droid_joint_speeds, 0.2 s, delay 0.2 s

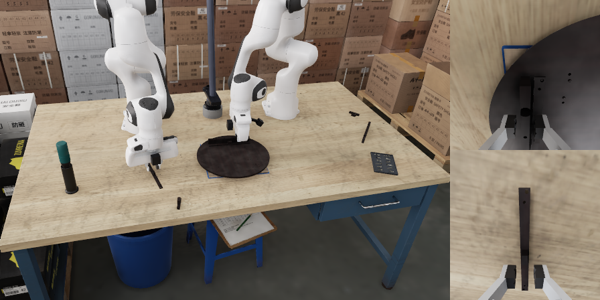R joints -11 16 9 156 -19 8 -175, 445 -345 39, 0 0 -100, -19 98 0, 22. L joints 48 15 4 155 -6 11 -38, 303 45 46, 0 0 -100, 100 -8 0, 22. Camera 1710 -426 961, -80 23 -56, 26 97 4

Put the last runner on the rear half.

[0.11, 0.13, -0.12, -0.04, -0.09, -0.10, 0.08, 0.73, -0.53, -0.33, 0.31, 0.15, 0.75, 0.26, -0.78, 0.73]
